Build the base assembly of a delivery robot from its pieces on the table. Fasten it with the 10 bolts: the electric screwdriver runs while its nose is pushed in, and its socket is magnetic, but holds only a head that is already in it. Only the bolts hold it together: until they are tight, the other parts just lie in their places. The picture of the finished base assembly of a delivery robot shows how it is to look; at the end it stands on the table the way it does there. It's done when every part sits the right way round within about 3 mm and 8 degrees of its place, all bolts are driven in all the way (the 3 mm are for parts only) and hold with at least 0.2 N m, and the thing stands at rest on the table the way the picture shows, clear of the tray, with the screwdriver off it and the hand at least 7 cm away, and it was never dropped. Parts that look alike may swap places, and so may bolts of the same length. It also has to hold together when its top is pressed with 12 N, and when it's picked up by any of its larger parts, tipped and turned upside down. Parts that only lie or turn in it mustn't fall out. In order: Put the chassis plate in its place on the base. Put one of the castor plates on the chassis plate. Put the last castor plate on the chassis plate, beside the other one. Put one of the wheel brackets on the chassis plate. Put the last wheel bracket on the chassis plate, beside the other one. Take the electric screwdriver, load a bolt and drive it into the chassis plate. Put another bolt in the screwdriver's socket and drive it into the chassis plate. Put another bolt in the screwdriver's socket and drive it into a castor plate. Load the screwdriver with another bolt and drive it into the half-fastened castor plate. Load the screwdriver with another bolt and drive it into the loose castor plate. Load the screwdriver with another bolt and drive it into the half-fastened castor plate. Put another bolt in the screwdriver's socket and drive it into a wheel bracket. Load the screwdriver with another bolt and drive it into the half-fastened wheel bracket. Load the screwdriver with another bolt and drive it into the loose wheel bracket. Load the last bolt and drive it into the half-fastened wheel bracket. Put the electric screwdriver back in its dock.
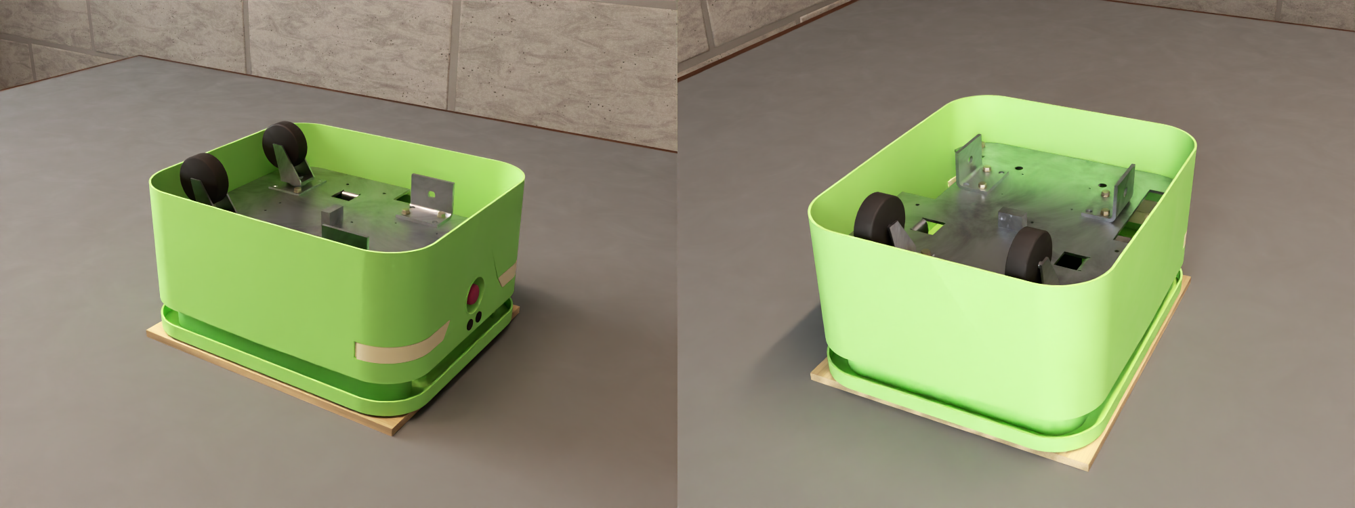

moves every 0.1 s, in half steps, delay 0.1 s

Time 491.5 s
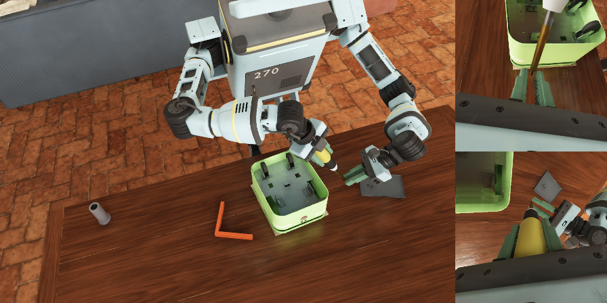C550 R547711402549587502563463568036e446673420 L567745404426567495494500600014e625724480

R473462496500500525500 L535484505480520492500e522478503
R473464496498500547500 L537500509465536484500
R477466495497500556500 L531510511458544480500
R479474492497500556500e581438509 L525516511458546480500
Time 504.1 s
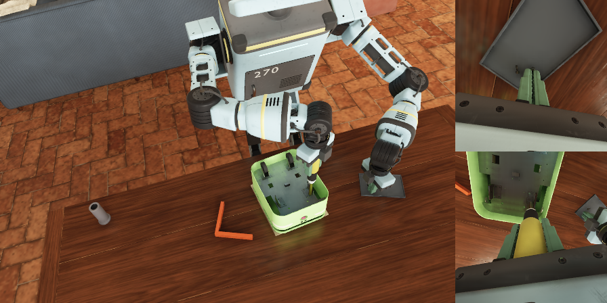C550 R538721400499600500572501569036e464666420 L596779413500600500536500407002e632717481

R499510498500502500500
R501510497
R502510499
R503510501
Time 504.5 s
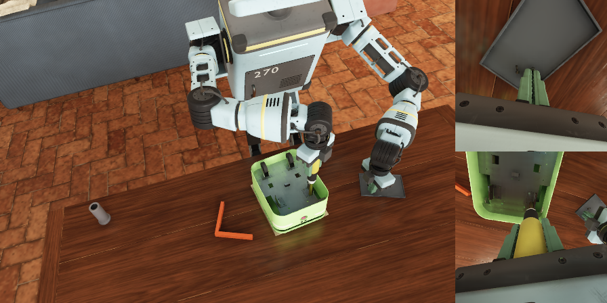C550 R538721399499600500573501568036e464666420 L595779413500600500536500407002e632717481

R501510502
hold
R498510501
R498510501502502499500
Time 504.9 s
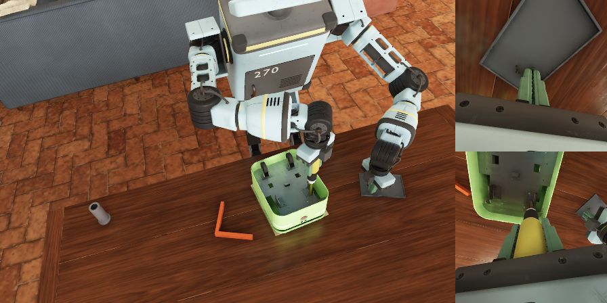C550 R538721400499600499573501568036e464666420 L595779413500600500536500407002e632717481

R497510499
R499510496
Re502498499
R502510499
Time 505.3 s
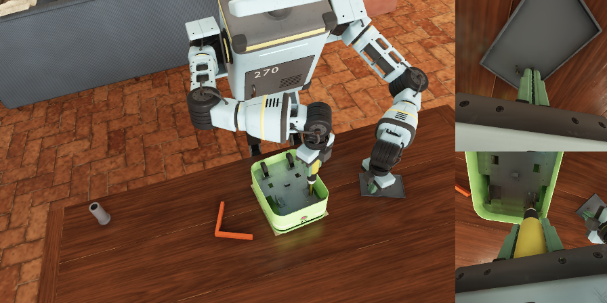C550 R538721399500600500573500568036e464666420 L595779413500600500536500407002e632717481

R503510501
R503510501
R501510502
R499510503
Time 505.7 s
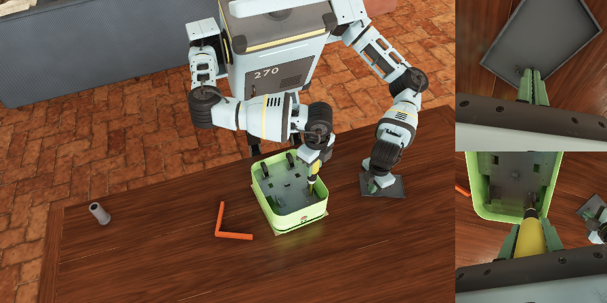C550 R538721400499600500574501568036e464665420 L595779413500600500536500407002e632717481

R496510501502502499500
R497510499502502499500
R497510499
R499510498
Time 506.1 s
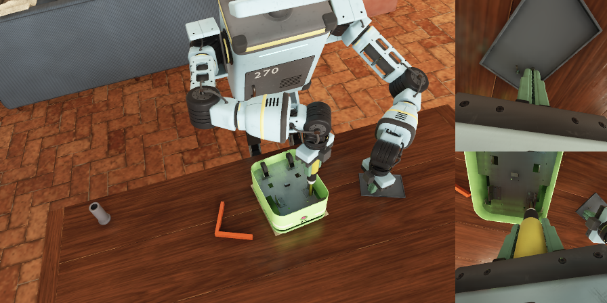C550 R538721400500600500574500567036e463665420 L595779413500600500536500407002e632717481

hold
R502510499
hold
R500510500500502500500
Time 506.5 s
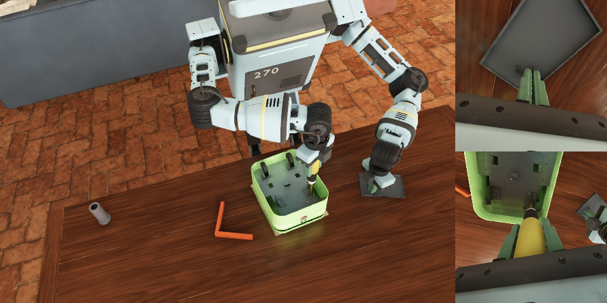C550 R538721399499600500574501567036e464665420 L595779413500600500536500407002e632717481

hold
hold
hold
hold
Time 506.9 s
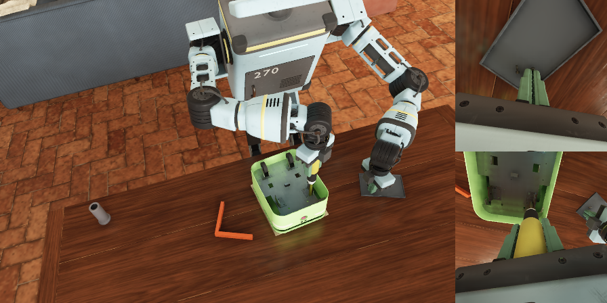C550 R538722400499600500574501567036e464665420 L595779413500600500536500407002e632717481

R499498498500502500500 L500500500
hold
hold
R500506500
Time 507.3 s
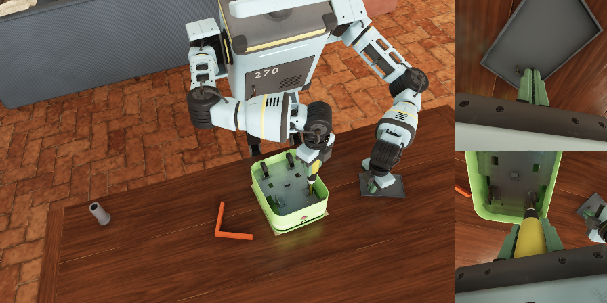C550 R538721399499600500574500567036e464665420 L595779413500600500536500407002e632717481

hold
hold
hold
hold
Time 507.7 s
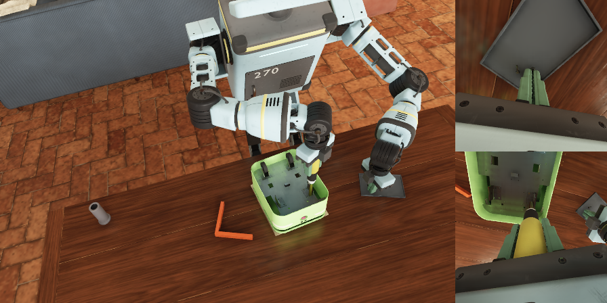C550 R538721400499600500574501567036e464665420 L595779413500600500536500407002e632717481

hold
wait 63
R500498500 L499486498
R500490500 L499468498500498500500
R500484500 L493456498499484504500
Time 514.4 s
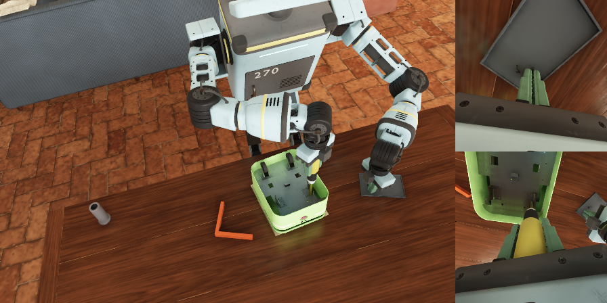C550 R538721400499600500575501567036e464665420 L595778413500600500536500407002e633717481

R500476500 L484454497501466510500
R500474500 L482462495502452514500
R500476500 L479474494504444518500
R502472499 L479484494506440519500
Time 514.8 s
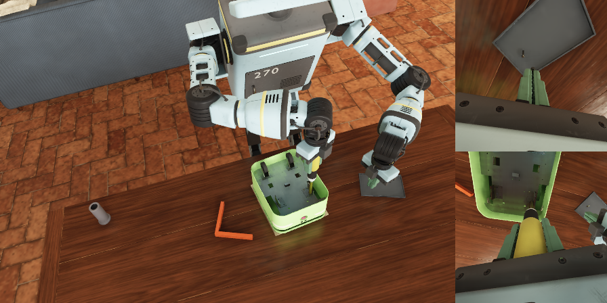C550 R538717399499600500575501567036e464663420 L593768412493600500557504418002e633715480

R502468499 L480486496508440518500
R501464502 L482486495510440518500
R501462502 L482486495510442518500
R500464500499500498500 L482490495514442518500e497508505
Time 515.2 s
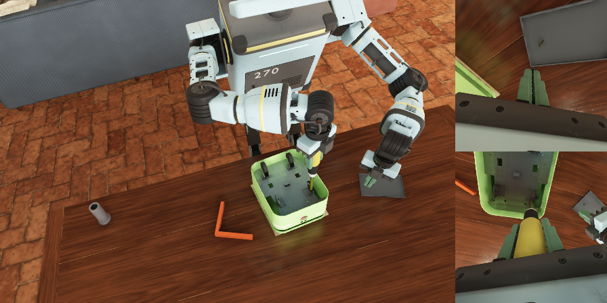C550 R538710399499600500574501567036e464660421 L589764411479598499586518452002e632718481

R500466500501500496500 L480490496516442518500
R502468499501498489500 L481488494516442518500
R504472501500498481500e473494500 L482490495519444519500
R508482504501498477500 L482490495521444520500
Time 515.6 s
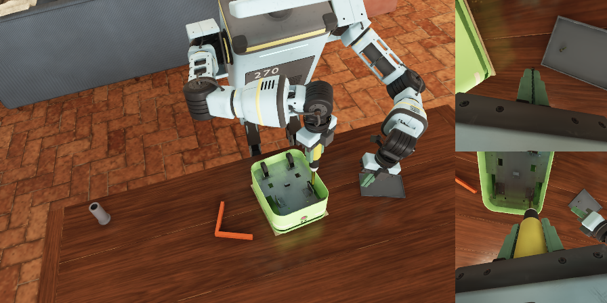C550 R538703399504600500574497567036e463658421 L584762410467594498594533496002e631720482

R511494507501498477500 L482488495523444520500
R513504506501500477500 L484490495527446519500
R512508504501500477500 L484488495527448519500
R510510505501498477500 L482488495529448518500
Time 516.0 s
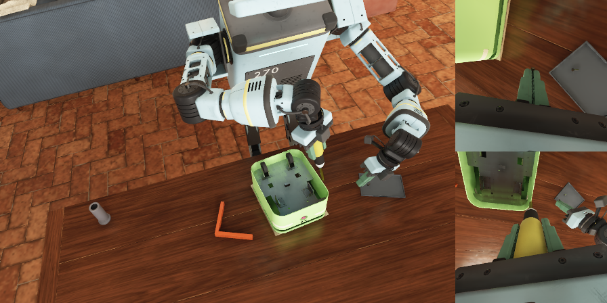C550 R541701401521598500572484568036e455660421 L581759409454589497580543541002e629723483

R510512505501498477500 L482488495531448517500
R510512505501498477500 L482488495532450519500
R510514505501498477500e469524502 L480488496534450520500
R512514504500500481500 L481486494536452520500
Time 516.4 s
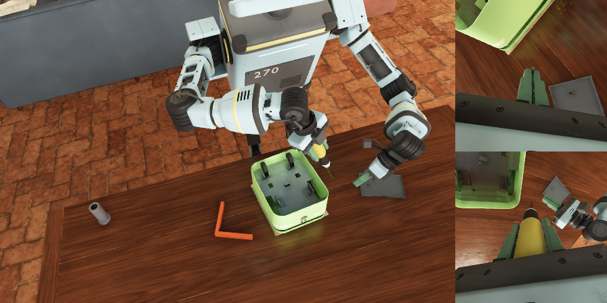C550 R543704402538592502567471569036e448667420 L577757408442582496551539577002e626726483

R510514505499500485500 L481484494538454519500
R509516503501498491500 L479486494540456519500
R509514501 L477484493538458519500
R509512501 L479484492532466515500
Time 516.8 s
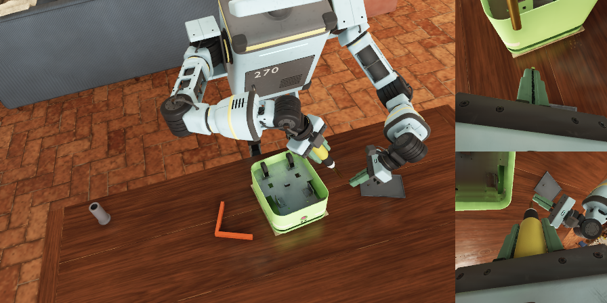C550 R545708402548587502563463569036e445671420 L572754406432573496514519597002e623728483

R507512502 L482486495525476511500e496504495
R504510501 L489490497513486506500
R504508501 L496498499
L499498498500500500500
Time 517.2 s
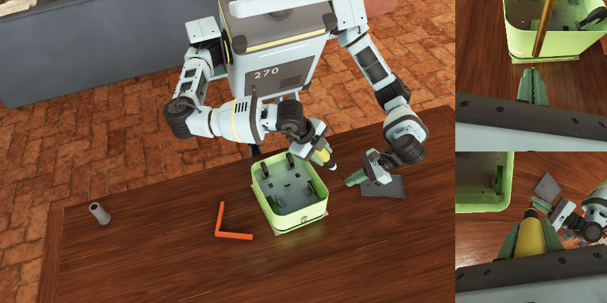C550 R547711403548587503562463569036e446673420 L568751405426567495494500600002e622729482

hold
hold
R500498500
hold
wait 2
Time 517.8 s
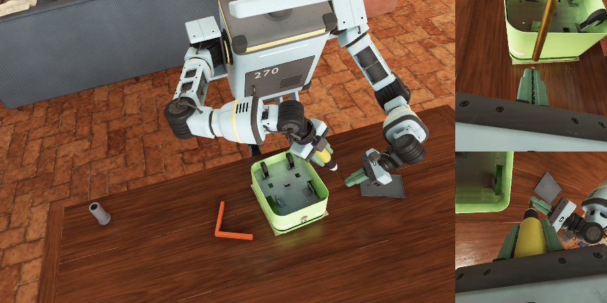C550 R547712403548587503562463569036e446674420 L568751405426567495494500600002e622729482

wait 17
L500496500
L499490498
L497484499
L494484500
L494486500
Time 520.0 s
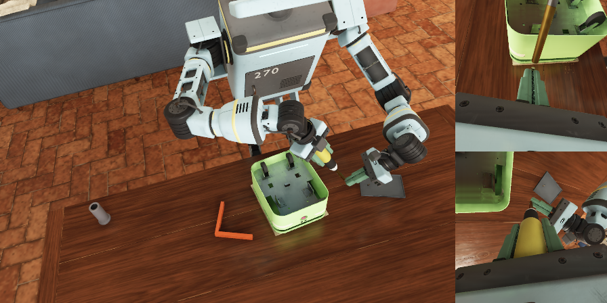C550 R548712403548587503562463569036e446674420 L568749404426567495494500600002e622728481

L496490499
L496492501
L496494501
L494496502
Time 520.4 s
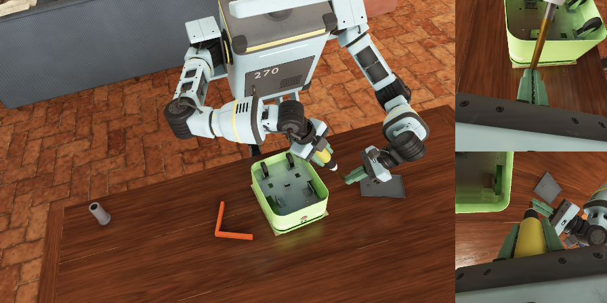C550 R547712403548587503562463569036e446674420 L567746404426567495494500600002e622728481

L495498504
L497498499
L501496491501500502500
R501502502499500498500 L503496495
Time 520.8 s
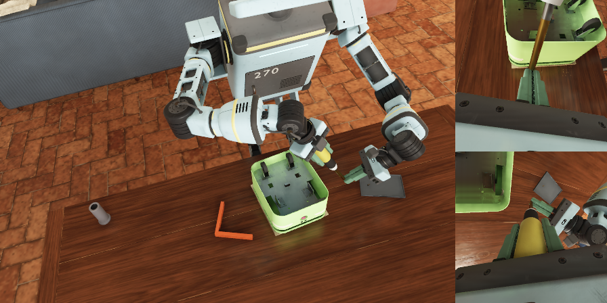C550 R547711403548587503562463569036e446673420 L566746405426568495494500600002e622728481

L502496506
L498498507
L492500501
L493498498
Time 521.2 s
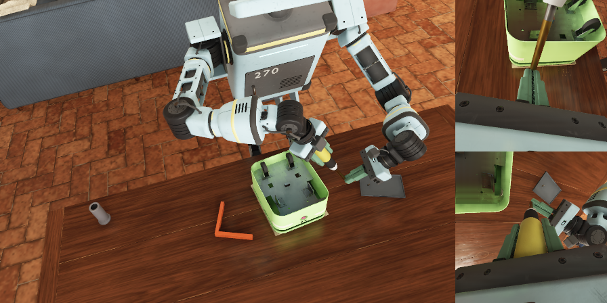C550 R547711403549587503562462569036e446674420 L567746405426567495494500600002e622728481

L497492499
L498488501
L494486500
R502502499
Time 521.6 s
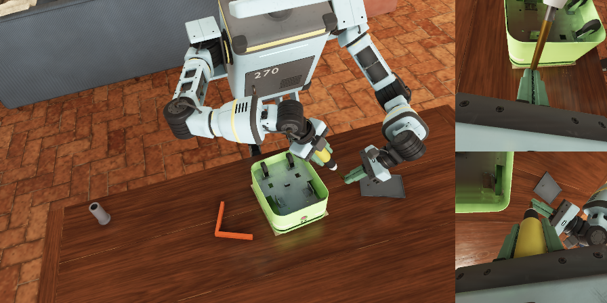C550 R547711403549587503562463569036e446674420 L566746404427568495494500600002e621727480

hold
L496492499
hold
L498500501
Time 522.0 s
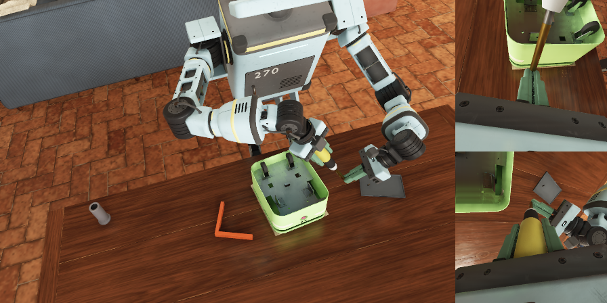C550 R547711403549587503562463569036e446674420 L566745404427568495494500600001e621727480

L500504500
L500504500
hold
hold
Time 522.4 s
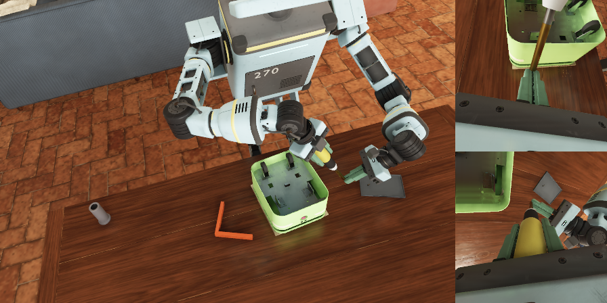C550 R547712403549587503562463569036e446674420 L566746404426567495494500600001e621727480

hold
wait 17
L500500500500500500514
L500500500500500500513
hold
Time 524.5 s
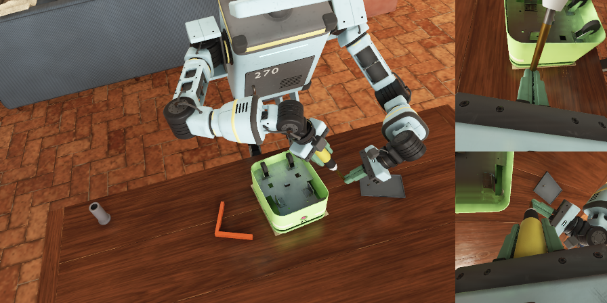C550 R547712403549587503562463569036e446674420 L566746404426567495494500600005e621727480

hold
R496494499 L504498501
R487478500 L518488503
R473462496499500504500 L533482506503498495500
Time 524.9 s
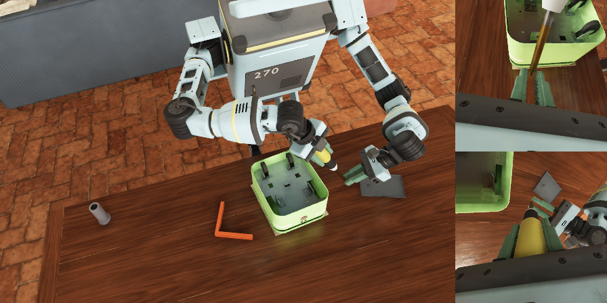C550 R547712403549587503562463569036e446674420 L566745404426567496494500600014e621727480

R448456488499500521500e493452504 L550496517512488479500
R423458477498502540500 L558518529522478465500
R410460470498502553500 L555530533524470456500
R406466470498500558500 L549534528524466450500
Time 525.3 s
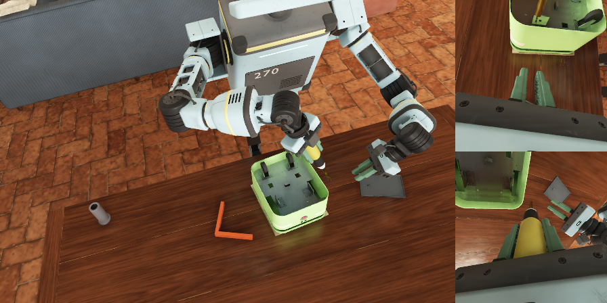C550 R536703400534594501568474569036e445665421 L576745408437577496485492599014e627725482

R408486469498500545500e506462506 L547536527521464449500
R421512471499502530500 L545534527517464450500e514484504
R452540482 L547534529515462451500
R485554492499500504500 L549534528510462453500
